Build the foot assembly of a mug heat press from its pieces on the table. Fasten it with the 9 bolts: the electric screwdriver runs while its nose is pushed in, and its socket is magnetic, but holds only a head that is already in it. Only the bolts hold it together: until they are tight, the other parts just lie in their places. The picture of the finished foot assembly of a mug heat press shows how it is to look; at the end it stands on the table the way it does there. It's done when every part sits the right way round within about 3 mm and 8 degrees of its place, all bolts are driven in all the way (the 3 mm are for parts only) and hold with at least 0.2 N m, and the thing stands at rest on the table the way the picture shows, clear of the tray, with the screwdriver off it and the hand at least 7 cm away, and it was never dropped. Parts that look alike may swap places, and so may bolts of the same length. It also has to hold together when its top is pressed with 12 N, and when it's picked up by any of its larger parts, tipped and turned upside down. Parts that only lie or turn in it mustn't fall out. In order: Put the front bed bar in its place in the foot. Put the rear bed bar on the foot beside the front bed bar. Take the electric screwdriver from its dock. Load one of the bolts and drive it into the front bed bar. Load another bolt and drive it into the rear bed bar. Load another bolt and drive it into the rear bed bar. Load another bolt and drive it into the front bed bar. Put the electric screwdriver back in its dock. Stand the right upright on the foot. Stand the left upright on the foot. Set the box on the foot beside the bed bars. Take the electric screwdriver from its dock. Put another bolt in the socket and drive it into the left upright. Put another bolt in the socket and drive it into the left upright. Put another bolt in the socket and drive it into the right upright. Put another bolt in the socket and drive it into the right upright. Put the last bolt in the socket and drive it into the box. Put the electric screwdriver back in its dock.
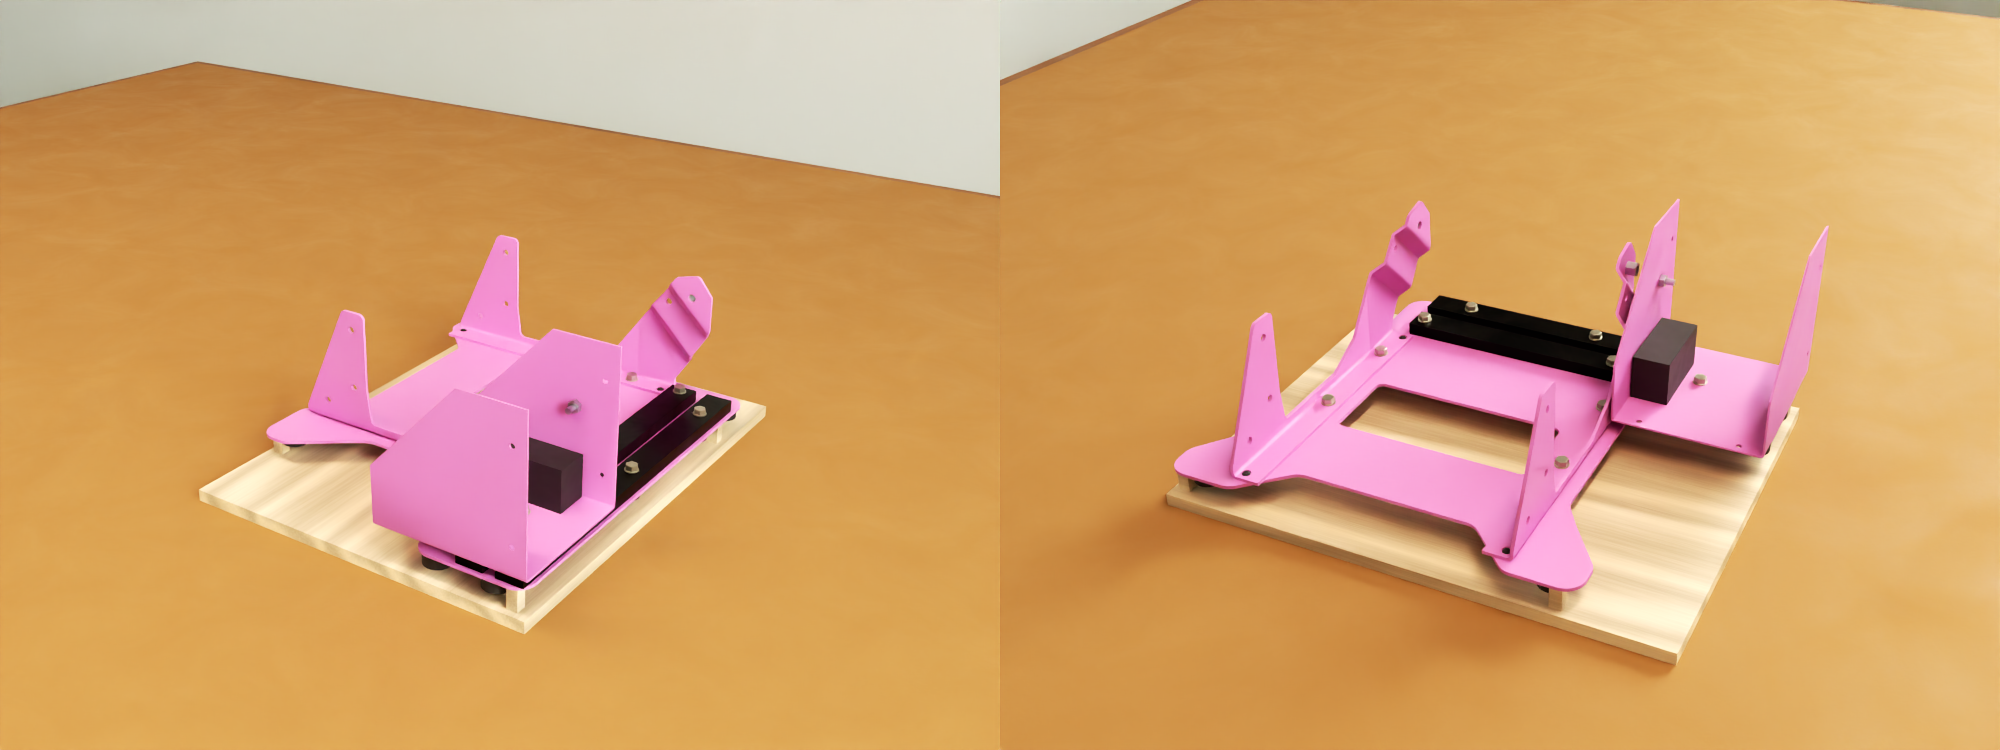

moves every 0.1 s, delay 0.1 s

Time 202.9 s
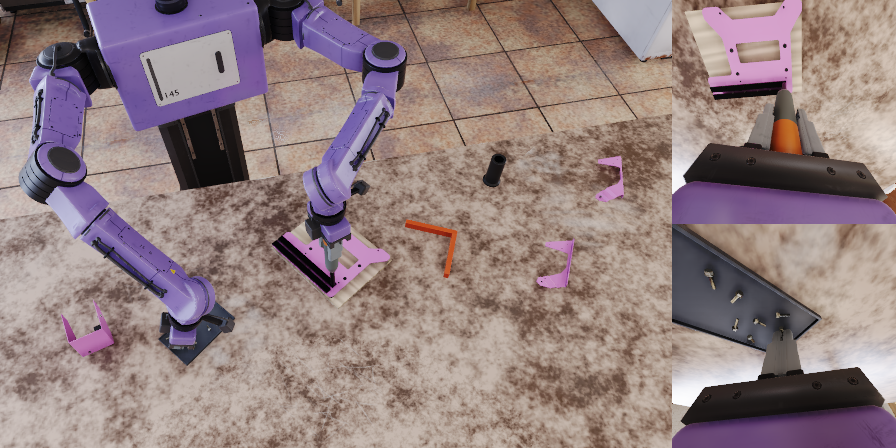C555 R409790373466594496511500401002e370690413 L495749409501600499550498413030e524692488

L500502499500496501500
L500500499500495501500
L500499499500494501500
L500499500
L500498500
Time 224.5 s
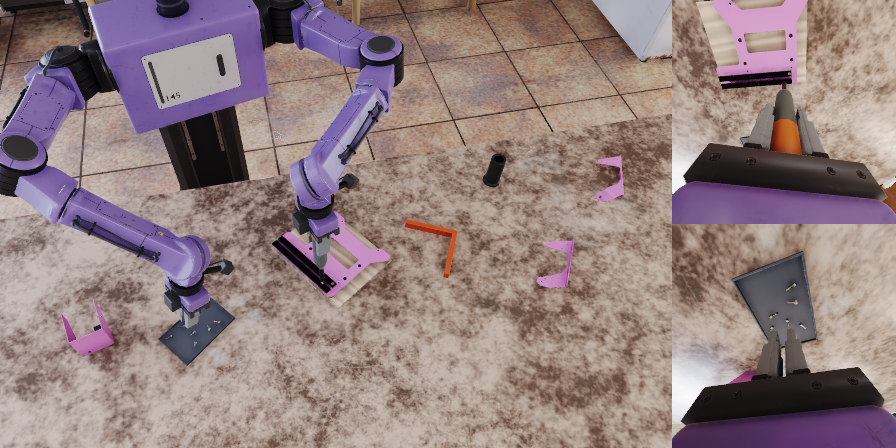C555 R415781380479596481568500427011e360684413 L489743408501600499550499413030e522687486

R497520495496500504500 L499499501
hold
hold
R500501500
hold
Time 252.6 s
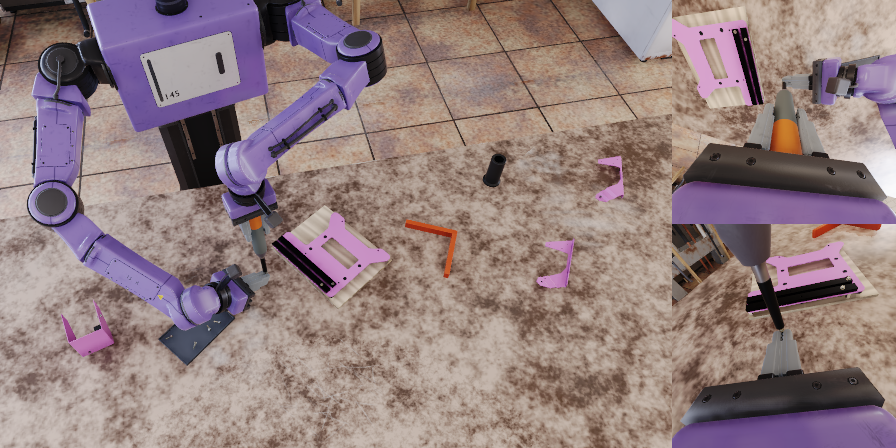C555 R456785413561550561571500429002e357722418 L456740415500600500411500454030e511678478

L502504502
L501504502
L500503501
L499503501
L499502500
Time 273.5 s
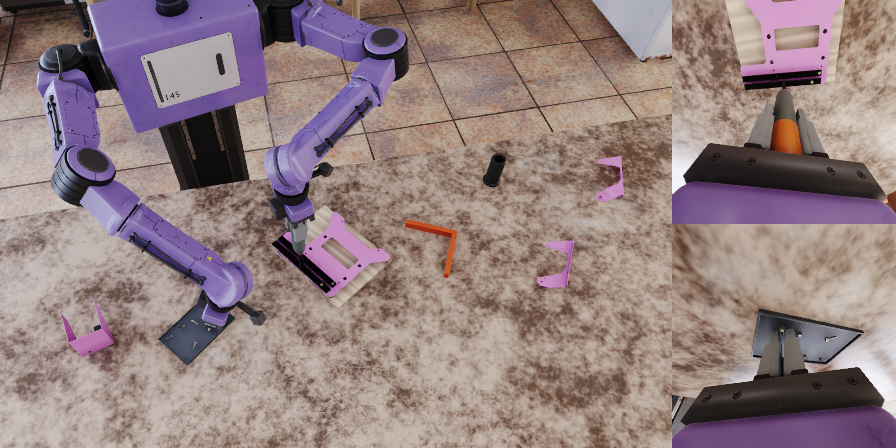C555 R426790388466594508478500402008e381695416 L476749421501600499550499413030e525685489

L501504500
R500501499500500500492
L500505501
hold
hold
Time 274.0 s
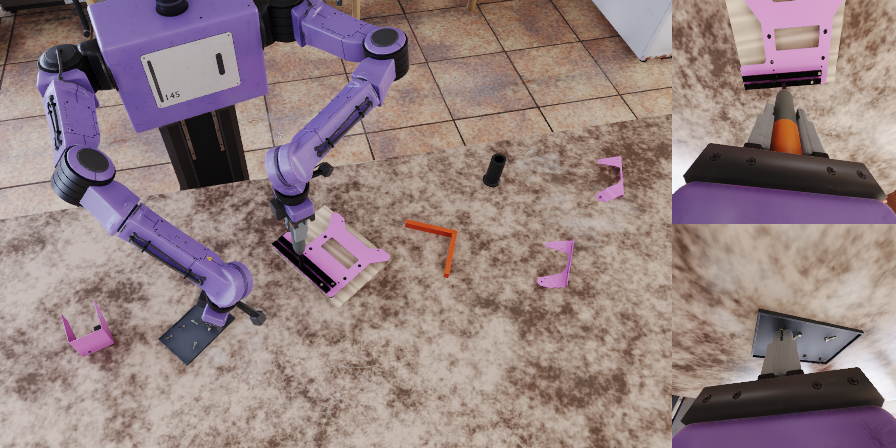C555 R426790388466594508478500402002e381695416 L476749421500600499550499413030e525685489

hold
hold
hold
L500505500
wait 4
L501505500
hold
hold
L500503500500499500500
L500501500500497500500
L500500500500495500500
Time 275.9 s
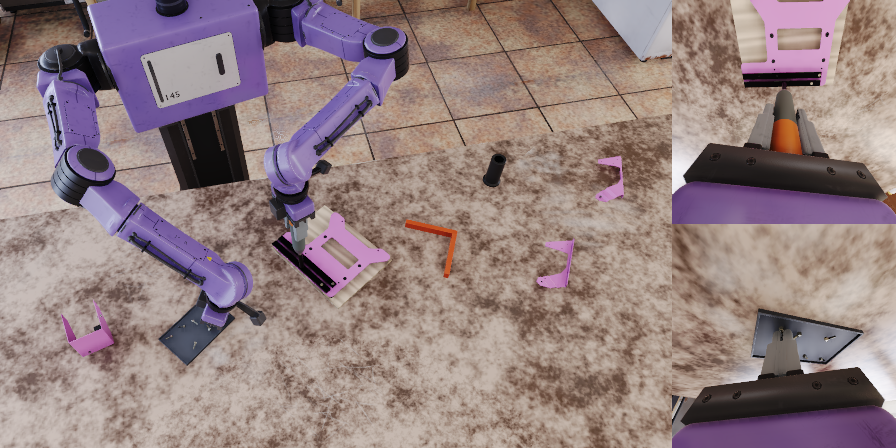C555 R426790388466594508478500402002e381695416 L476748421501600499555499417030e525685489

L500495500
R500501500 L500494500
L500494500
L500496500
hold
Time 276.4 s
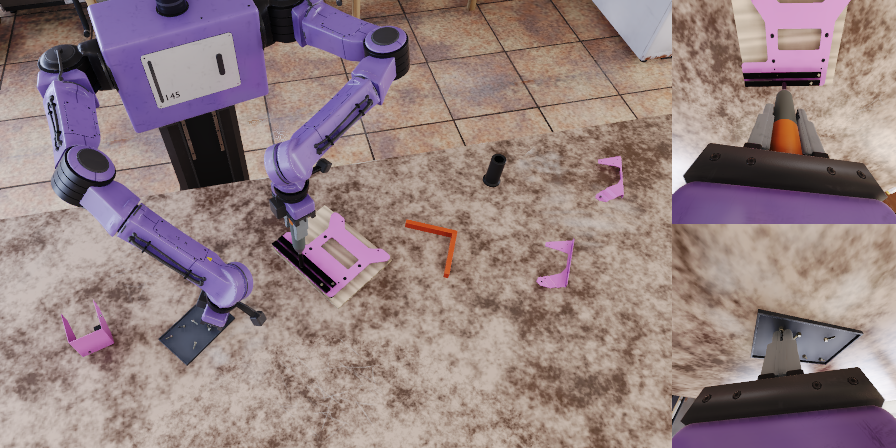C555 R426790388466594508478500402002e381695416 L476747421501600499555499417030e525684489

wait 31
L500498500
R500494500 L499491500500501500500
R499485501501499499500 L498483499500503500500
R496474503502495492500 L495478498500512500500
R492466506505491484500 L491478497500521500500
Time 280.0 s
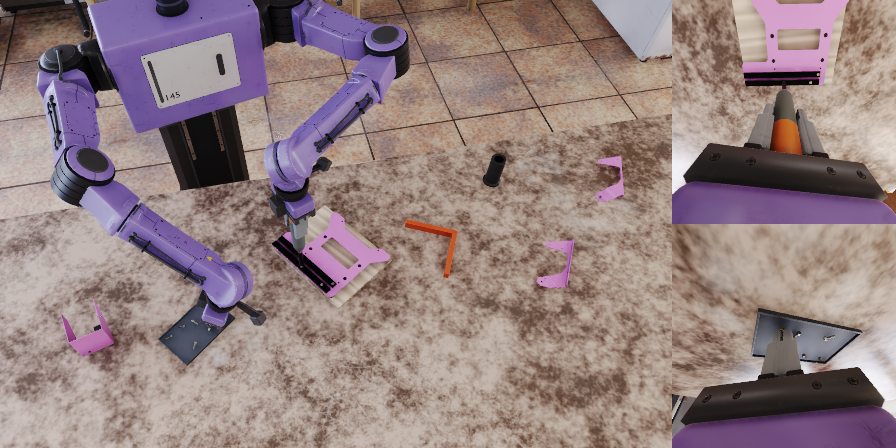C555 R426788388466594508479501402002e379692415 L476744421500600499554499416030e524682489

R488466512507486476500 L487481497500531500500
R489471519509483471500 L483485496500537500500
R499482524510481467500 L483488496500540500500
R514492527511480466500 L483491496500541501500
R526501525511480465500 L484492496500541501500
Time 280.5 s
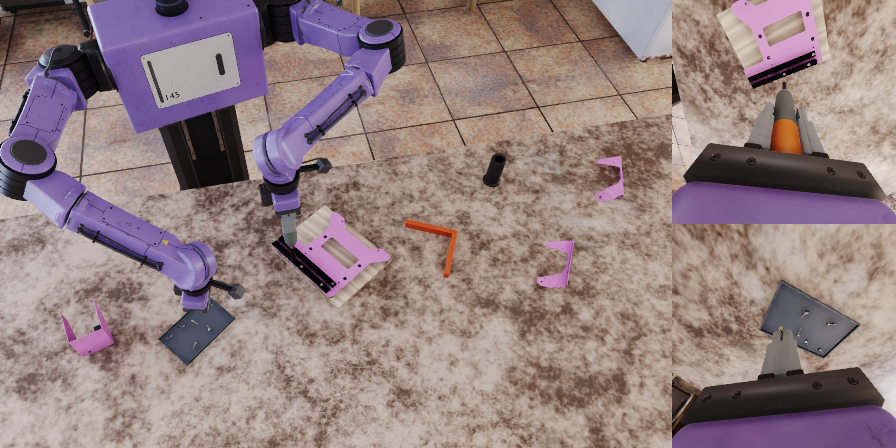C555 R424777393498599513502513401002e352686412 L471738419500600499513499401030e521677486

R533506524511480465500 L485493496499541501500
R535509521511480465500 L485494495499541500500
R535510521510480465500 L485494495499542500500
R534510520510481465500 L484495495500542500500
R534510519510481465500 L484495495500541500500
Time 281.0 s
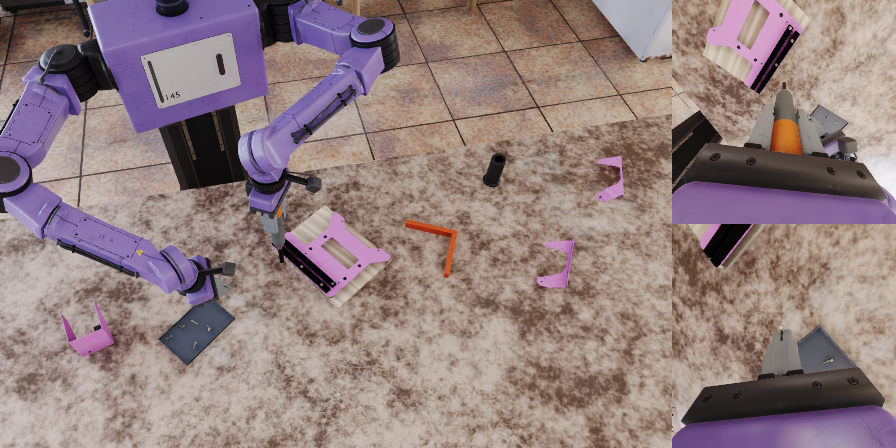C555 R436780403535588532537519409002e345700413 L465735417500600499457499410030e517675483

R534510518509482467500 L483497495500539500500
R534510517509483469500 L483498495499536500500
R531510516508486473500 L484502495499532500500
R529509516507488477500 L486506495499527500500
R525509515505490481500 L490512497500519500500
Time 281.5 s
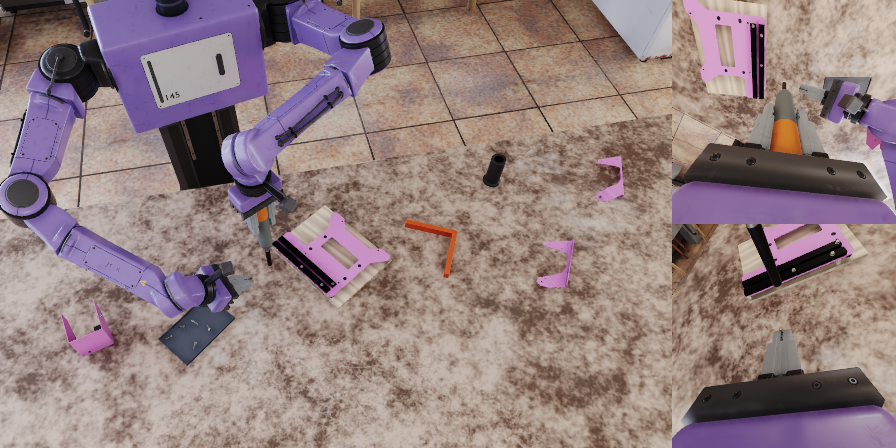C555 R449783409557563553563508423002e351717416 L458735415500600499418499442030e512673480

R521508514504492485500 L494516498
R514506510 L498514499
R508503506
R503501502500499498500 L500502500
hold
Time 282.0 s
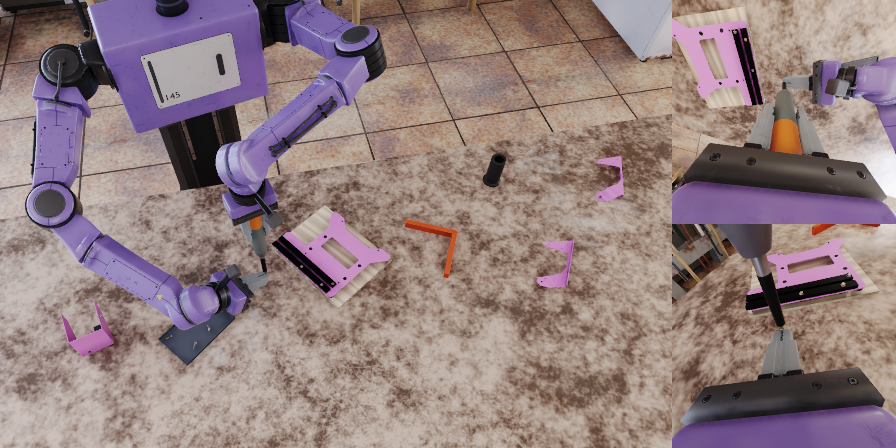C555 R456786413561551561570500429002e356723418 L456740414500600499412499453030e511676478

hold
hold
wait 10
L500501501
L501502502
L502504503
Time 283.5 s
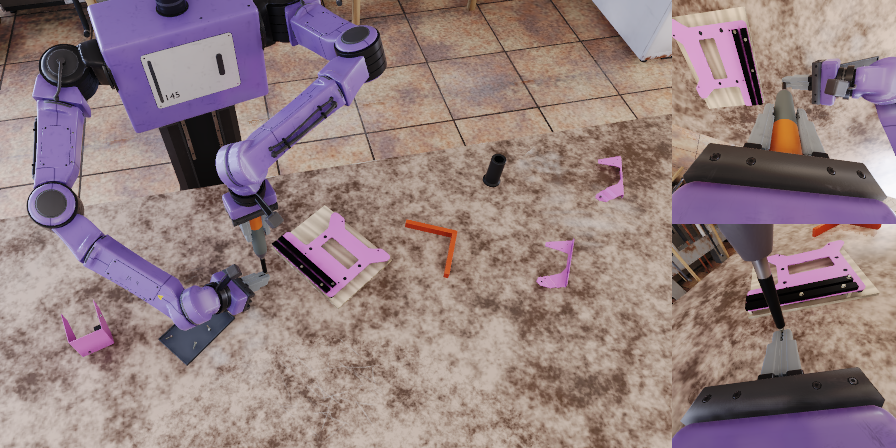C555 R456786413561550561571500429002e357723418 L456740414500600499412499453030e511676478

L502504503
R500499501 L502504503
L500504502
L500503502
L499503501
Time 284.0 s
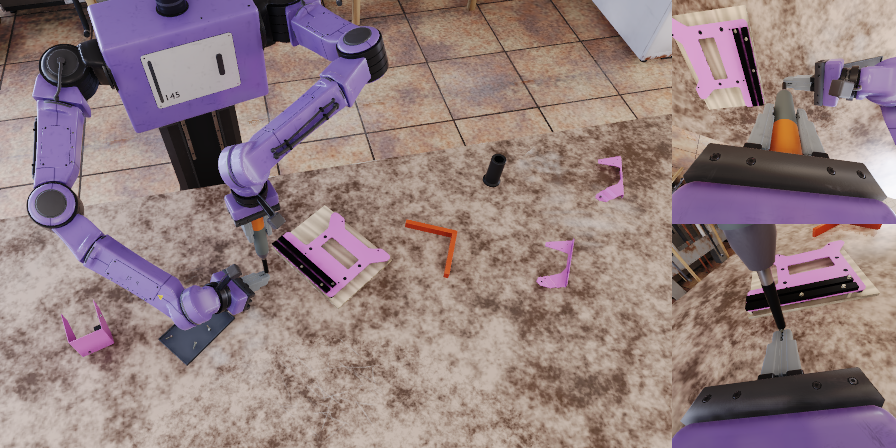C555 R456786414561550561570500429002e356723418 L457742415500600499412499453030e512677479

L499502501
R500499500 L500503501
L500498501
hold
hold
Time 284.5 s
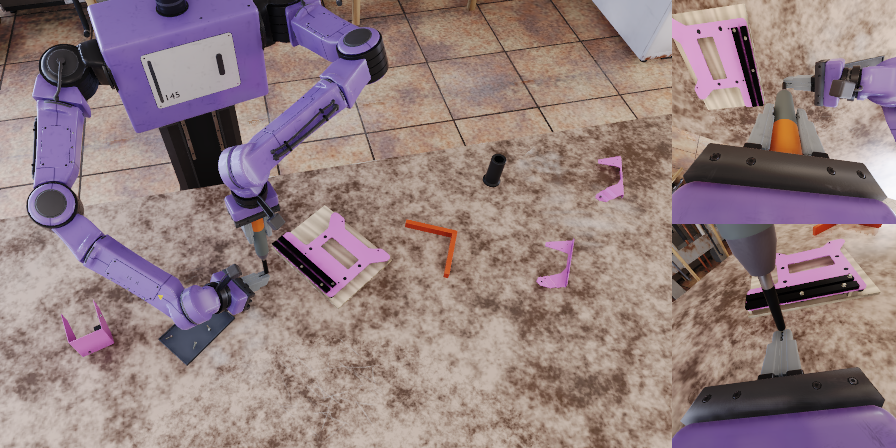C555 R456786414561551561571500429002e356723418 L457743415500600499412499453030e512677479

hold
L500499500
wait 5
L500499501500500499500
hold
L500500500
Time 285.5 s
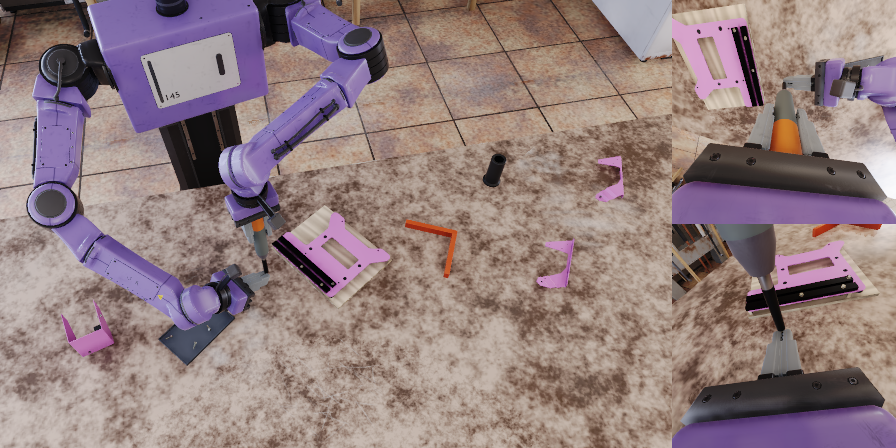C555 R456786413561550561570500429002e356723418 L457743415500600499412499453030e512677479

hold
hold
hold
L500500499
hold
hold
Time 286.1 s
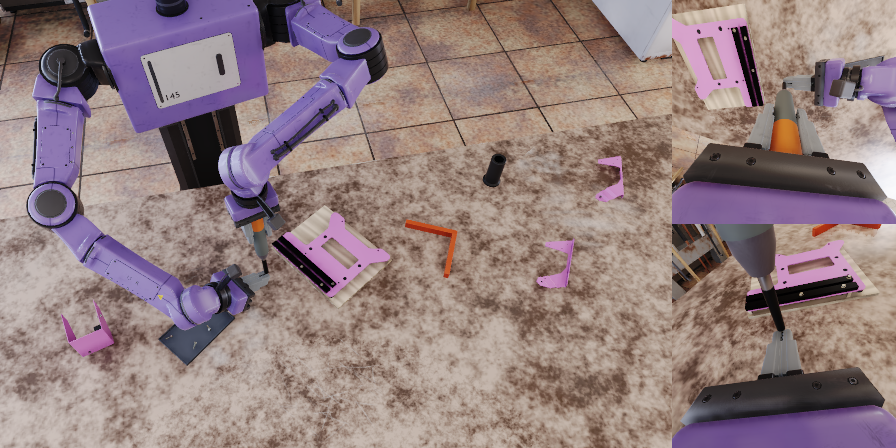C555 R456786413561550561570500429002e356723418 L457743415500600499412499453030e512677478

hold
L500499501499497499500
L500499501499478499500
L499500501499456499500
L499500500500438500500
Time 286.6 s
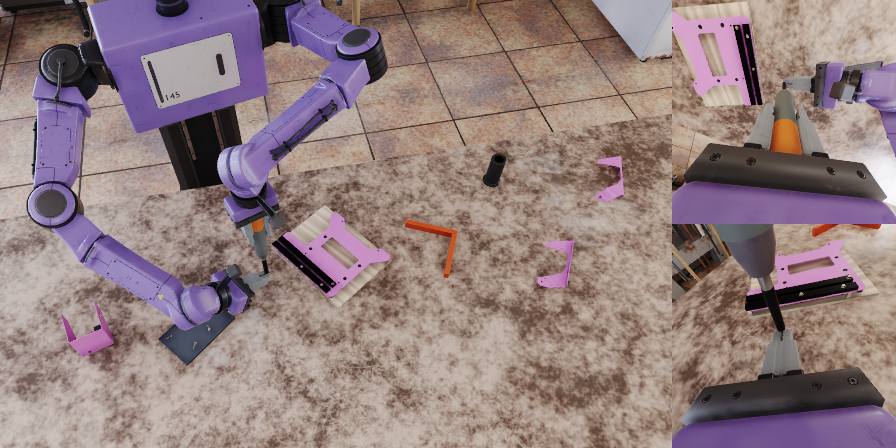C555 R456786413561550561570500429002e356723418 L457743415500600499422500438030e511677478

L499500499500431500500
L500500499500428500500
L499500499500427499500
L500500499500427499500
L500500499500431500500
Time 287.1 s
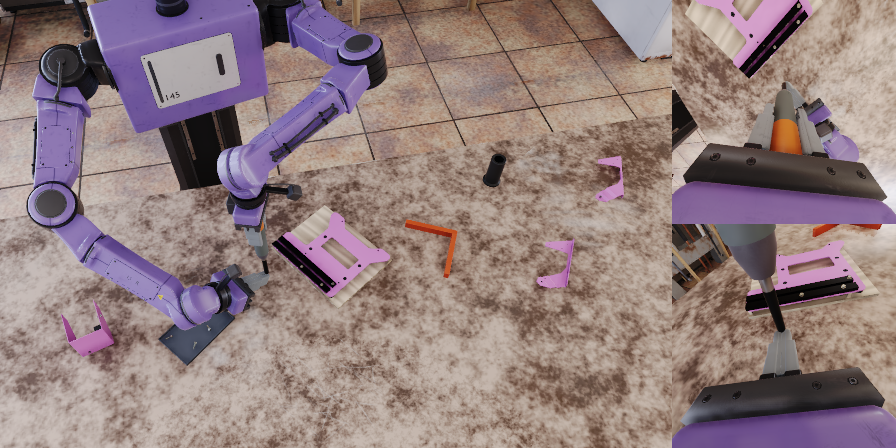C555 R456786413561550561571500429000e356723418 L456743415501600499507499400030e512681478

L500499499500449500500
hold
hold
hold
hold
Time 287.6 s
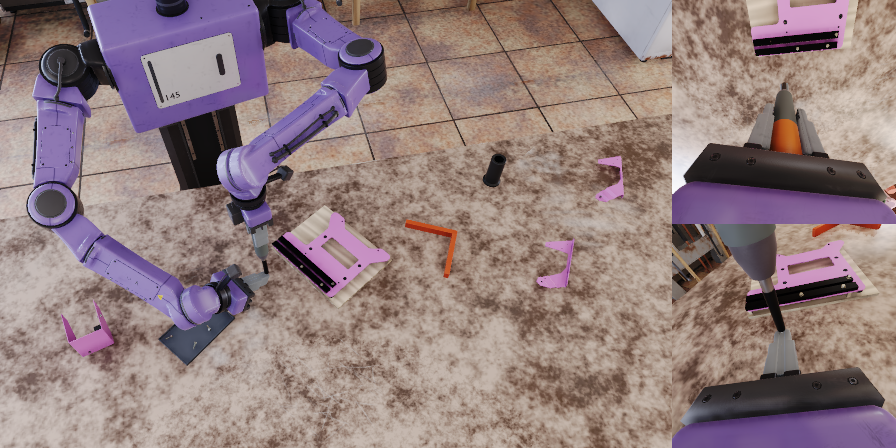C555 R456786413561550561570500429000e356723418 L456744415500600499550499413030e512682477

hold
hold
hold
hold
L500499501499500500500
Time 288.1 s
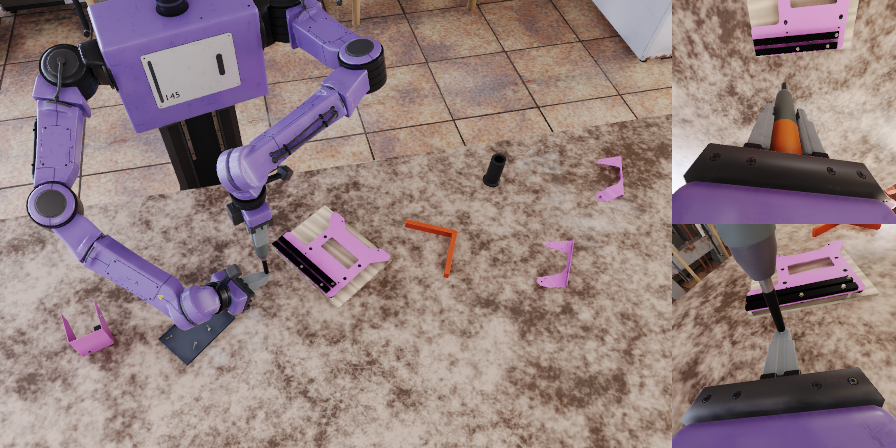C555 R456786413561550561570500429000e356723418 L456744415500600499549499413030e512682477

R500500501500500500516
hold
L500499500
hold
hold
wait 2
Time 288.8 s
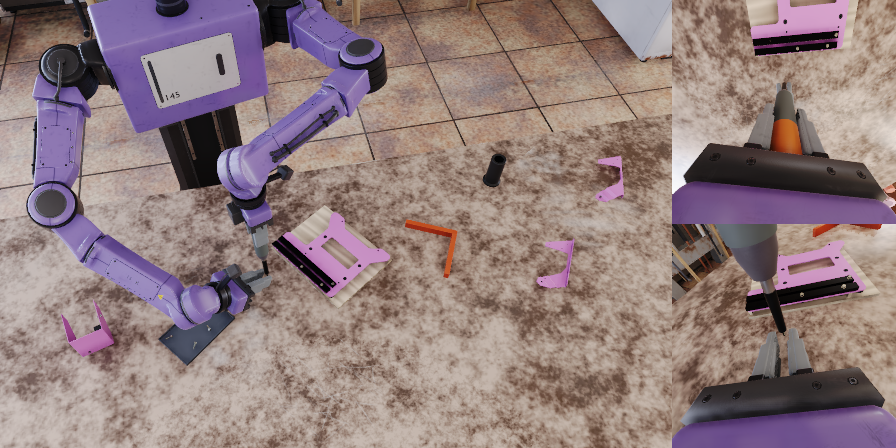C555 R456786414561550561570500429016e356723418 L456744415500600499550499413030e512682478

hold
hold
hold
hold
hold
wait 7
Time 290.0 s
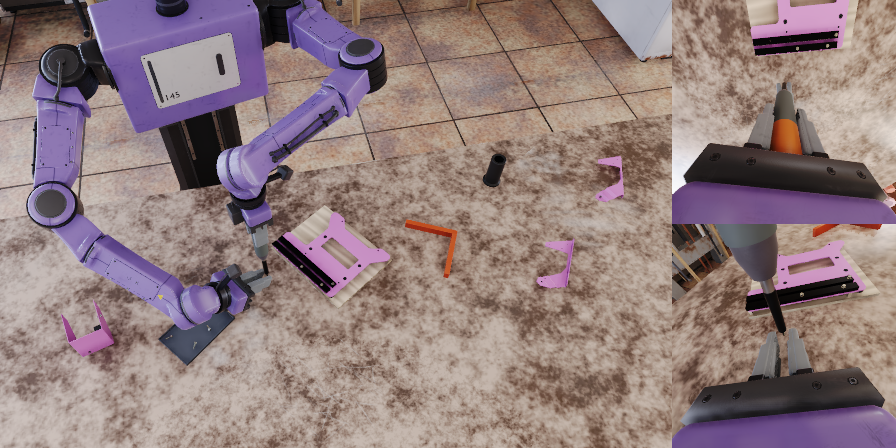C555 R456786414561550561570500429016e356723418 L456744415500600499550499413030e512682478

hold
hold
hold
hold
hold
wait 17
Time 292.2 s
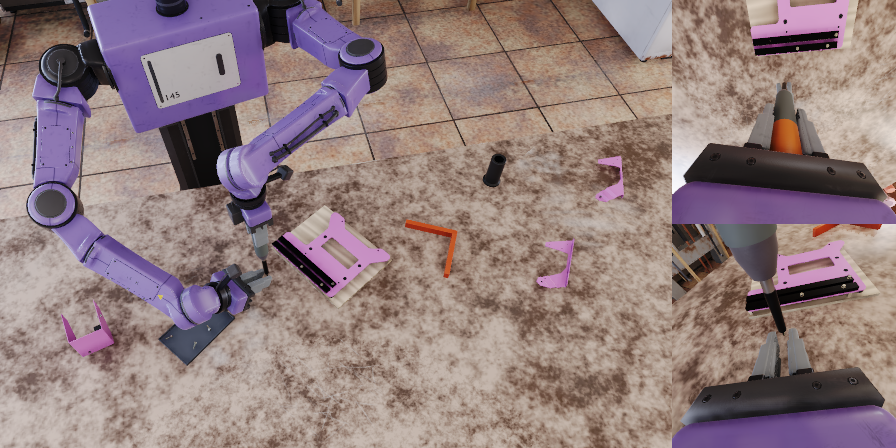C555 R456786414561550561570500429016e356723418 L456744415500600499550499413030e512682478

hold
hold
hold
hold
hold
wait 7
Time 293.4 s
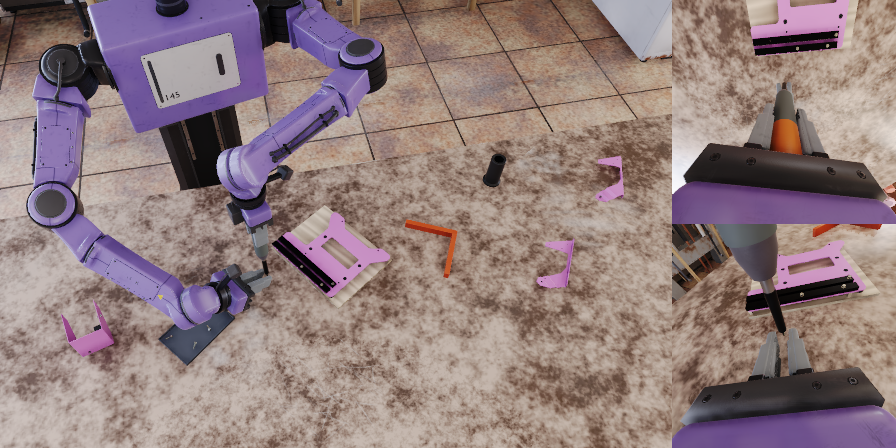C555 R456786414561550561570500429016e356723418 L456744415500600499550499413030e512682478

hold
hold
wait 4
R498499498
R492494492
R482488486498500501534 L501496501
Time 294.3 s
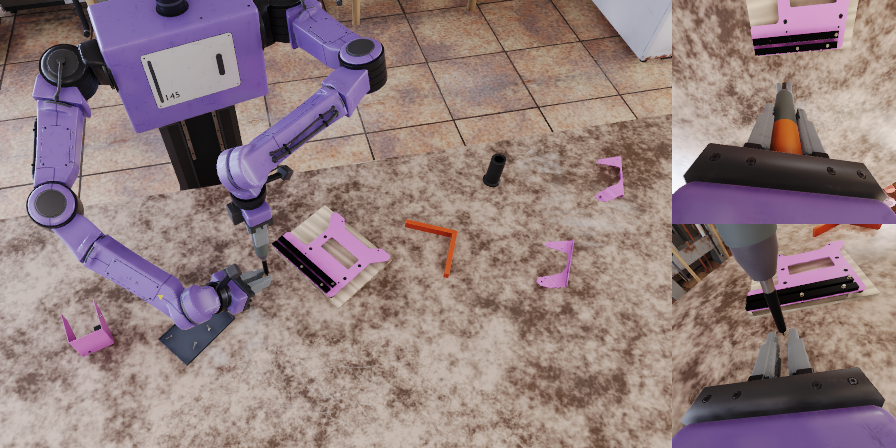C555 R456786413561550561571500429016e356722418 L456744415500600499550499413030e512682478

R470481481496500504500 L503489502
R459476479493500507500 L509482507501500500500
R450472479490500511500 L521480516501500501500
R443469479487500514500 L534483524
R440467479484500516500 L544488528
